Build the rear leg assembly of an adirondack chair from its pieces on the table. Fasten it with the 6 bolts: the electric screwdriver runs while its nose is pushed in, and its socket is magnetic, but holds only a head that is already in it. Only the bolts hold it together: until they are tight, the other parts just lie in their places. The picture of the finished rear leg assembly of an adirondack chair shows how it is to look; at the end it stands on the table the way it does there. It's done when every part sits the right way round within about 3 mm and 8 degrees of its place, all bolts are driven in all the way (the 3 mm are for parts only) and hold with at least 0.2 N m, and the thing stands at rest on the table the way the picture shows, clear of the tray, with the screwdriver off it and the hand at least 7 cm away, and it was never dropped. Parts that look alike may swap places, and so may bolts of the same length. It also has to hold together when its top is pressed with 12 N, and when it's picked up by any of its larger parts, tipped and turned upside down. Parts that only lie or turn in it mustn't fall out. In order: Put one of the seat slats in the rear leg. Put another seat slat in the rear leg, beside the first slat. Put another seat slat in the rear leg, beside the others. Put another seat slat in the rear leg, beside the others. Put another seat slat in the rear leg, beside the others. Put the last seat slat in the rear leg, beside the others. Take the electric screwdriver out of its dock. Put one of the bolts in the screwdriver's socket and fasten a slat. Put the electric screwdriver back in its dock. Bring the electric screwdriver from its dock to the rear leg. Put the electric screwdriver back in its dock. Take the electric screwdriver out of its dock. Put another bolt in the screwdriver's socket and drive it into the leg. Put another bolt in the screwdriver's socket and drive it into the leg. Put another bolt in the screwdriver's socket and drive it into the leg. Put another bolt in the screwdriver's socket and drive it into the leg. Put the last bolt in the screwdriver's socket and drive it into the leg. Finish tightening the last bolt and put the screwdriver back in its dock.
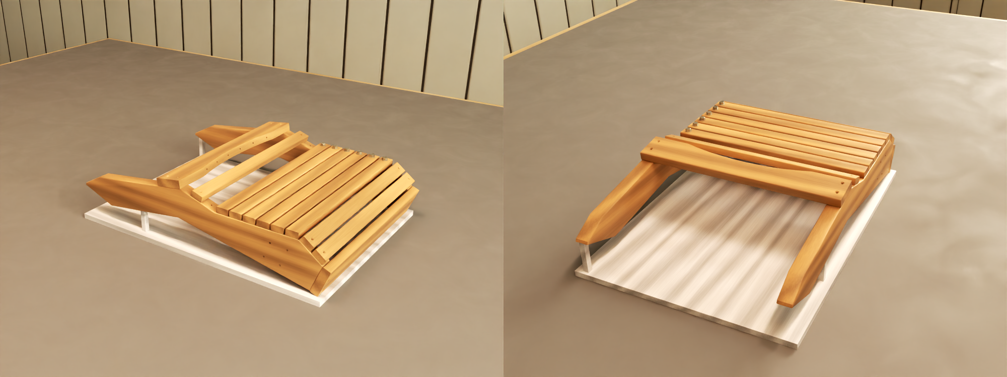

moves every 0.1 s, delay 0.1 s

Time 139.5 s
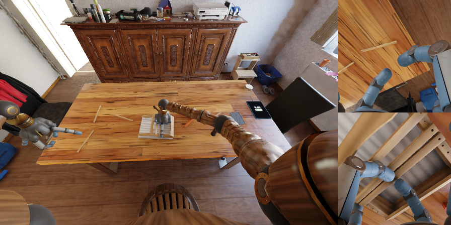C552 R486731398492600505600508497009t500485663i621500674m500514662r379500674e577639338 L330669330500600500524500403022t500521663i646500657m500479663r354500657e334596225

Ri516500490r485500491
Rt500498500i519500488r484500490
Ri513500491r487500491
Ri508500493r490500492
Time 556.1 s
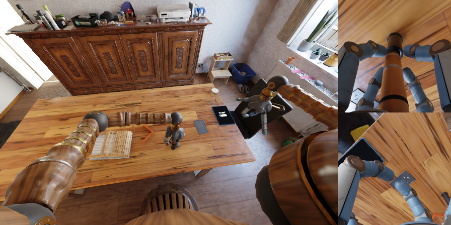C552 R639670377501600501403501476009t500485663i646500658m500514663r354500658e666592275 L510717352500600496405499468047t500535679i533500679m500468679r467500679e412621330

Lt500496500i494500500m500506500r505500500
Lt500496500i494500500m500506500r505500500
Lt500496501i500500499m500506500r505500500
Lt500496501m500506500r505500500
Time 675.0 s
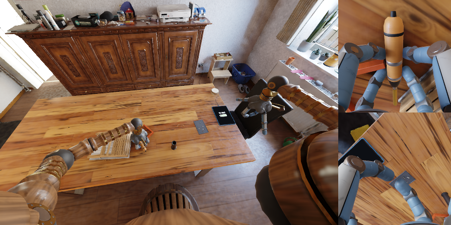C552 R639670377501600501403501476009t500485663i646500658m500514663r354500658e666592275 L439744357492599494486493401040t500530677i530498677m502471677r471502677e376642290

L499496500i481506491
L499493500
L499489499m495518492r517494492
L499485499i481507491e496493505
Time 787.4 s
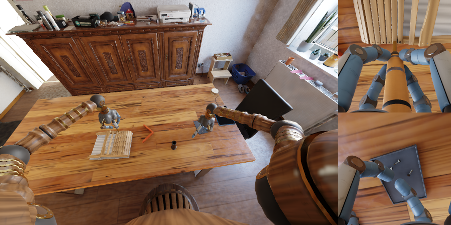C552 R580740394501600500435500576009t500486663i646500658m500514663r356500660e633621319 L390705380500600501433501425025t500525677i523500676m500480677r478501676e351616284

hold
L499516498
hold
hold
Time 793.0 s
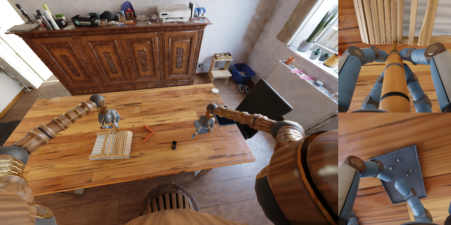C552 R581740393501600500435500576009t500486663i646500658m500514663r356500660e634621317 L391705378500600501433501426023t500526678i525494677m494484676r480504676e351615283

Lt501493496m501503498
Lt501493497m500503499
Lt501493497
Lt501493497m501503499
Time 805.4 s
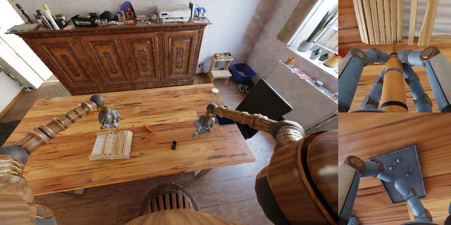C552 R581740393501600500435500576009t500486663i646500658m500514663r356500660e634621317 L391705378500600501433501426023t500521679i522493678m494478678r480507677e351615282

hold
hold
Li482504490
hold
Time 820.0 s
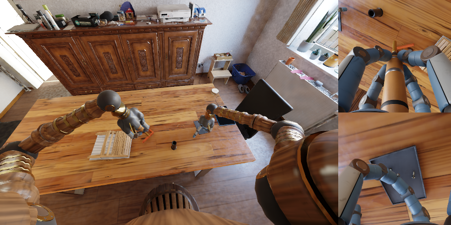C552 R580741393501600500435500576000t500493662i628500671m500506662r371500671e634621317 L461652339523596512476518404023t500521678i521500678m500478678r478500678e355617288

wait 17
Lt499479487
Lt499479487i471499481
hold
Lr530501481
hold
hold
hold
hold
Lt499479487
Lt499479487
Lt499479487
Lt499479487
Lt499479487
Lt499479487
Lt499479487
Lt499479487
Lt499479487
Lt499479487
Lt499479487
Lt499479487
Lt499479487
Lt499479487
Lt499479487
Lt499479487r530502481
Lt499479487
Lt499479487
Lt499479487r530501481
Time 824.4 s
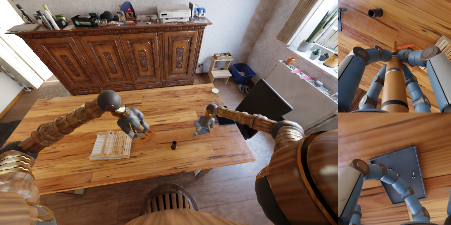C552 R580741393501600500435500576000t500493662i628500671m500506662r371500671e634621317 L461652339523596512476518404023t500521678i521500678m499478678r477500678e355617288

Lt499479487
Lt499479487
Lt499479487
Lt499479487
Lt499479487
Lt499479487
Lt499479487
R499496498r501500500 Lt499479488
R497491498i498500501r502500501 Lt499479488
R495483497500501500500i496500502r503500502e503491504 Lt499479488i471499482
R492474495500502500500r503500502 Lt499479488
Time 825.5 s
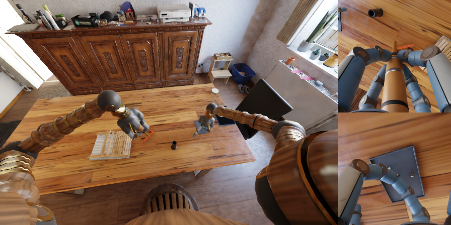C552 R579738392501600500435500576000t500493662i627500671m500506662r373500671e634621317 L461652339523596512476518404023t500521678i521500678m499478678r477500678e355617288

R489466494500503501500i498500501r502500501 Lt499479487
R484460492500505503500i501500500m500498499r500500499 Lt499479487m501531480
R479459490499506507500t500501500i502500499r498500498e510490495 Lt499479488
R474462487498507513500i503500498r497500498 Lt499479488
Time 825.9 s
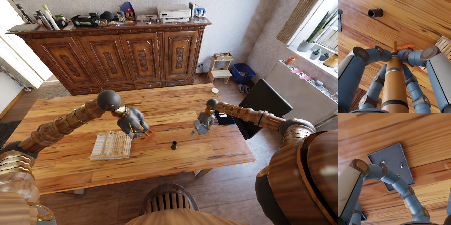C552 R573723390498600501440498580000t500493662i626500672m500506662r375500672e639615316 L461652339523596512476518404023t500521678i521500678m499478678r477500678e355617288

R469467486498508520500i503500498r497500498 Lt499479488
R464471484497510526500r497500499 Lt499479487
R461473482496510530500i502500499r497500499e505528463 Lt499479487
R459473481495510532500i502500499r498500499 Lt499479487
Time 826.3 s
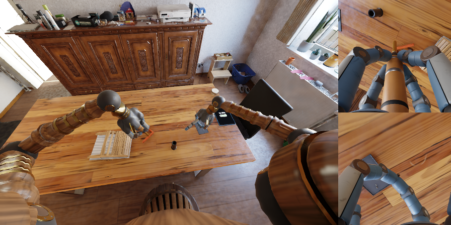C552 R558709383467594500455484588000t500493662i629500670m500506662r371500670e645618305 L461652339524596512476518404023t500521678i521500678m499478678r477500678e355617288

R458474481493510532500 Lt499479488
R457475481492509532500 Lt499479488
R456477481492509532500r499500499e478544464 Lt499479488
R455481480490508532500i501500499 Lt499479487
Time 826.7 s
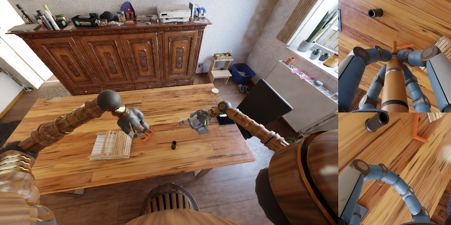C552 R538697375428569499477478595000t500493662i630500669m500506662r370500669e642634288 L461652339523596512476518404023t500521678i521500678m499478678r477500678e355617289

R455484479489507532500 Lt499479487
R454487479488505532500 Lt499479487
R453489481489504529500e455540478 Lt499479488
R454492482490503525500 Lt499479488
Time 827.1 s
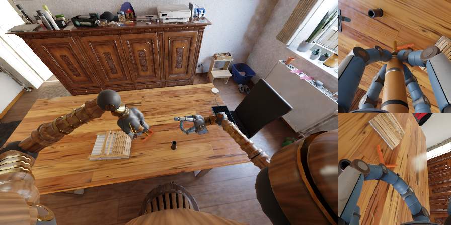C552 R518689366404529498495489599000t500493662i631500668m500506662r369500669e628653273 L461652339523596512476518404023t500521678i521500678m499478678r477500678e355617289

R459494485491501520500 Lt499479488
R466495489494500515500 Lt499479487
R476497493497500509500 Lt499479487
R485498496 Lt499479487
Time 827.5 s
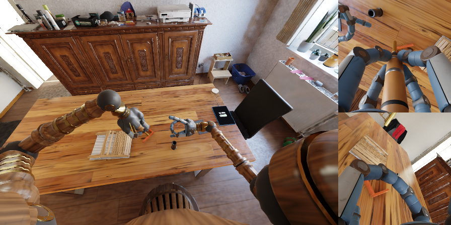C552 R501685360400502498498500600000t500493662i631500668m500506662r369500669e610666266 L461652339523596512476518404023t500521678i521500678m499478678r477500678e356617289

R492499498 Lt499479488
Lt499479488
Lt499479487m502531481
Lt499479487
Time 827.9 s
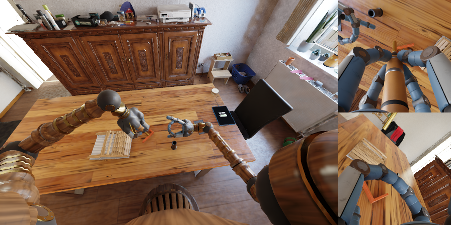C552 R498685360400501498498500600000t500493662i631500668m500506662r369500669e608667266 L461652339523596512476518404023t500521678i521500678m499478678r477500678e355617289

Lt499479487
L501498499t498479487
L506499502t498479487
L512499506t498479487
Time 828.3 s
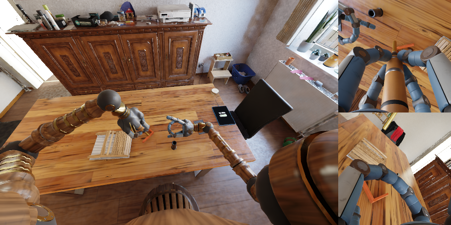C552 R498685360400501498498500600000t500493662i631500668m500506662r369500669e609667266 L461652339523596512477518404023t500521678i521500678m500478678r478500678e356617289

L523498512t498479487
L532498517t498479487e524495535
L537498519t498479487
L537498518501499500500t498479487m501531480
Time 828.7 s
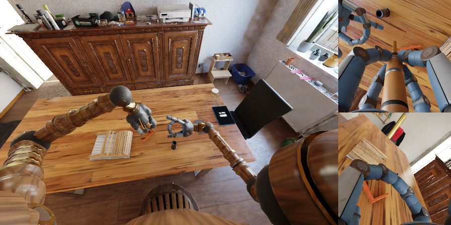C552 R498685360400501498498500600000t500493662i631500668m500506662r369500669e609667266 L472652346523597512476517404023t500521678i521500678m500478678r478500678e363616300

L533498515t498479487
L528498513t498479487e523495524
L523498511t498479487
L518498509t498479487
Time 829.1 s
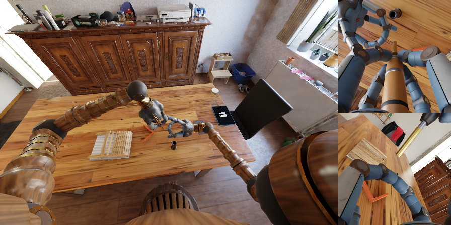C552 R498685360400501498498500600000t500493662i631500668m500506662r369500669e608667266 L486652353523597512477517404023t500521678i521500678m500478678r478500678e374615313

L512498506t498479487
L507498504t498479487
Lt498479487
Lt498479487
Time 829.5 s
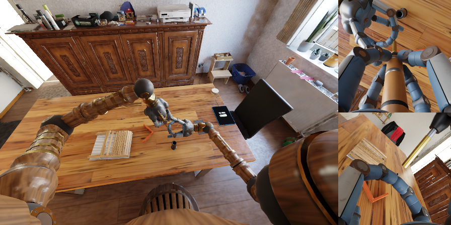C552 R498685360400501498498500600000t500493662i631500668m500506662r369500669e608667266 L491651356523597512477518404023t500521678i521500678m500478678r478500678e380614318

L499499498t498479487
Lt498479487
Lt498479487
Lt498479487
Lt498479487
Lt498479487
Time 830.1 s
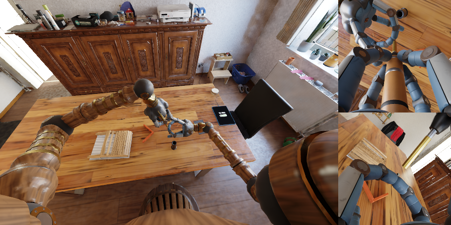C552 R498685360400501498498500600000t500493662i631500668m500506662r369500669e608667266 L491652356523596513477518404023t500521678i521500678m500478678r478500678e380614318

Lt498479487
Lt498479487
Lt498479487
Lt498479487
Lt498479487
Lt498479487
Lt498479487
Lt498479487
Lt498479487
Lt498479487
Lt498479487
Lt498479487
Lt498479487
Lt498479487
Lt498479487
Lt498479487
Rt500502499 Lt498479487
Lt498479487
Lt498479487
Lt498479487
Lt498479487
Lt498479487
Lt498479487
Lt498479487
R499498498 Lt498479487
R499496498500500499500 Lt498479487
R498494499501500498500 Lt498479487
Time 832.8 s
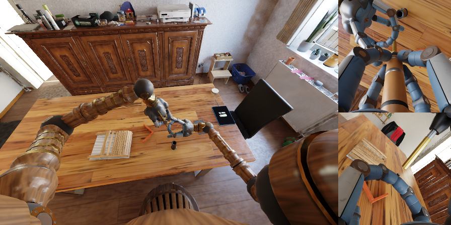C552 R498685360400501498498500600000t500494662i631500668m500507662r369500669e608667266 L491652356523596513477518404023t500521678i521500678m500478678r478500678e380614318

R497493499502500497500 Lt498479487
R497493498502500497500 Lt498479487
R499494498 Lt498479487r530502481
R500495499 Lt498479487
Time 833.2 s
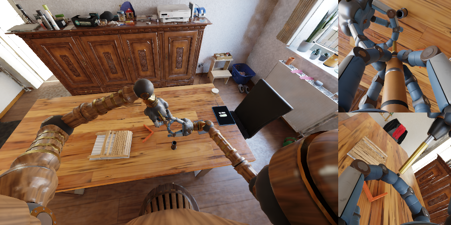C552 R497682360400506498498498600000t500494662i631500668m500507662r369500669e611665267 L491652356523596513477518404023t500521678i521500678m500478678r478500678e380614318

R500497499 Lt498479487i472498482
R499497499 Lt498479487
R499497498 Lt498479487
R499497498 Lt498479487
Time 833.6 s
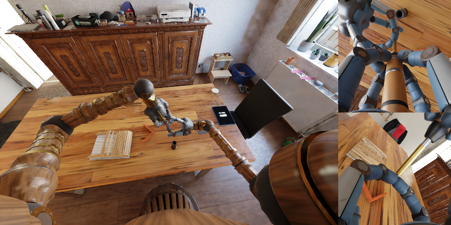C552 R497681360400505498498498600000t500494662i631500668m500507662r369500669e611665267 L491652356523596513477518404023t500521678i521500678m500478678r478500678e380614318

R499497499 Lt498479487
Lt498479487
R500499499 Lt498479487
R500500499 Lt498479487
R500500499 Lt498479487
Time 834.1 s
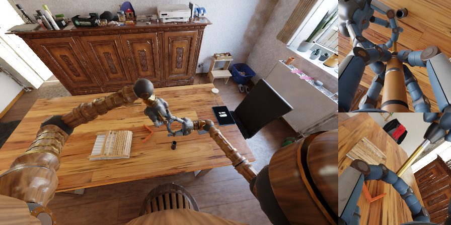C552 R497681360400505498498498600000t500493662i631500668m500507662r369500669e611665267 L491651356523596513477518404023t500521678i521500678m500478678r478500678e380614318

R500499498 Lt498479487
R499497498e503497503 Lt498479487r530501481
R498496498 Lt498479487
Lt498479487i472499482
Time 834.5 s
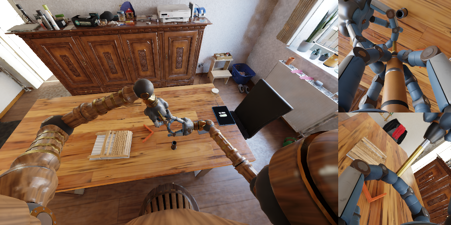C552 R497681360400506499498498600000t500493662i631500668m500507662r369500669e612665267 L491652356523596513477518404023t500521678i521500678m500478678r478500678e380614318

R499499499 Lt498479487
R500502499 Lt498479487
R500503500500496499500e492503510 Lt498479487
R500501500499489499500 Lt498479487
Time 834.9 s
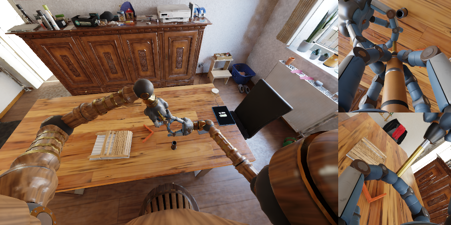C552 R497681360400505498498498600000t500493662i631500668m500507662r369500669e612665267 L491652356523596513477518404023t500521678i521500678m500478678r478500678e380614318

R499499500499487500500t500501499 Lt498479487
R499497500500492500500 Lt498479487
R498496499 Lt498479487
R498495497m501497498 Lt498479487
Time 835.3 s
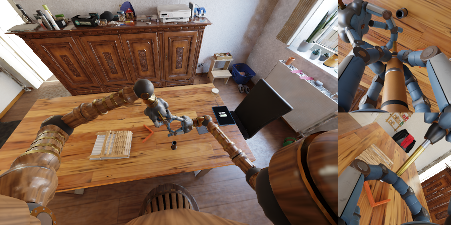C552 R497681360402506484484499599000t500493662i631500668m500507662r369500669e610664277 L491652356523596513477518404023t500521678i521500678m500478678r478500678e380614317

R500497497 Lt498479487
R501501499 Lt498479487
R501504500500498500500 Lt498479487
R500503501499491499500 Lt498479487
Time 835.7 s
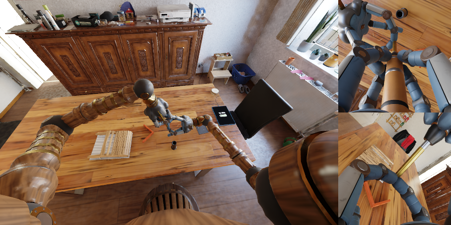C552 R497680360402506484484498599000t500493663i631500668m500507662r369500669e610664277 L491652356523596513477518404023t500521678i521500678m500478678r478500678e380614318

R500500501499487499500m499497498 Lt498479487
R498497500500491500500 Lt498479487
R498495499 Lt498479487
R499495497 Lt498479487
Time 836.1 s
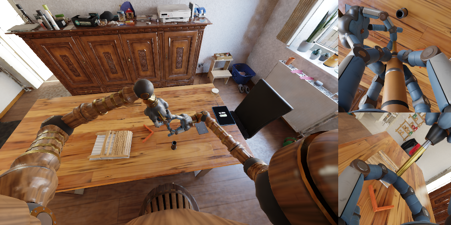C552 R497681360405506470470500595000t500493663i631500668m500507663r369500669e609661287 L491652356523596513477518404023t500521678i521500678m500478678r478500678e380614317

R499497497500500500500 Lt498479487
R500500498 Lt498479487
R500503499500499500500 Lt498479487
R500503500500492500500 Lt498479487
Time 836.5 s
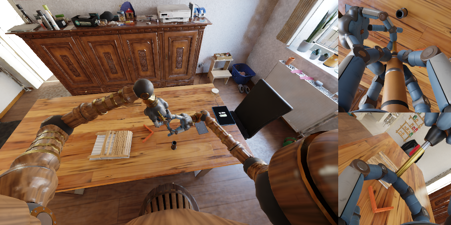C552 R497680360405506470470499595000t500493663i631500668m500507663r369500669e609661288 L491651356523596513477518404023t500521678i521500678m500478678r478500678e380614318

R499501501499486499500 Lt498479487
R498498500499489499500 Lt498479487
R498496499500496500500 Lt498479487
R499495497 Lt498479487
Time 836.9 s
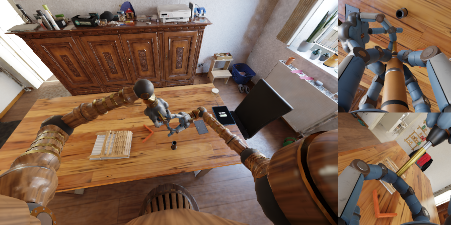C552 R497681359410506456456501590000t500493663i631500668m500507663r369500669e608657299 L491652356523596513477518404023t500521678i521500678m500478678r478500678e380614317

Lt498479487
R499500498m501497497 Lt498479487
R500504500500499500500 Lt498479487
R500504500500493500500 Lt498479487
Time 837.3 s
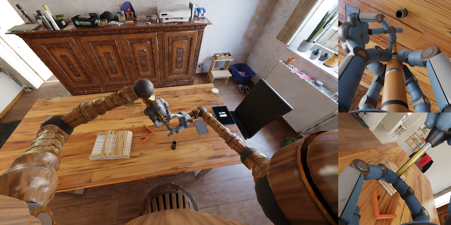C552 R497680359410506456456500590000t500493663i631500668m499507663r369500669e608657299 L491651356523597513477518404023t500521678i521500678m500478678r478500678e380614318

R499501500500486500500 Lt498479487
R498497501500489499500 Lt498479487
R497495499500496499500 Lt498479487
R499494497e501496506 Lt498479487
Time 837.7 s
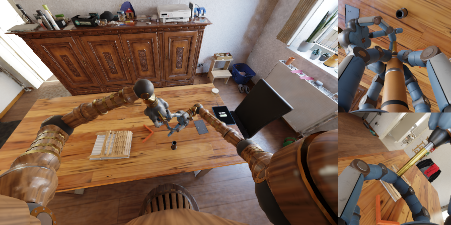C552 R497681359418506444444501583000t500493663i631500668m500507663r369500669e604653309 L491652356523597513477518404023t500521678i521500678m500478678r478500678e380614317

R500497497 Lt498479487
R500500499 Lt498479487
R500504500500499500500 Lt498479487
R500503500499492500500 Lt498479487
